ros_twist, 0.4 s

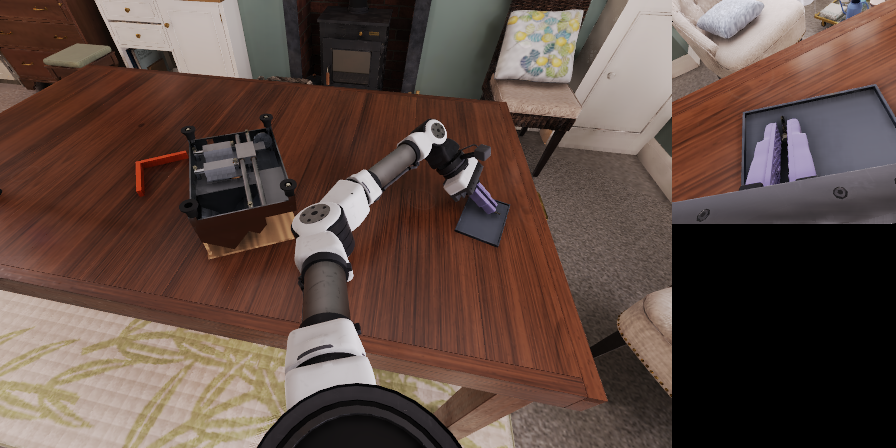R 835 -246 18, -26 -77 -58, -95 32 0, 9. Base. Head 11 48. Camera 247 15 542, 66 13 -74, 19 -98 0

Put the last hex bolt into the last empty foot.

twist: {linear: {x: -0.001, y: 0.002, z: 0.011}, angular: {x: 0.00, y: 0.00, z: 0.01}}
gripper: {position: 0.000}
cmd_vel: {linear: {x: 0.000, y: 0.000}, angular: {z: 0.000}}
head: {pan: 0.00, tilt: 0.00}
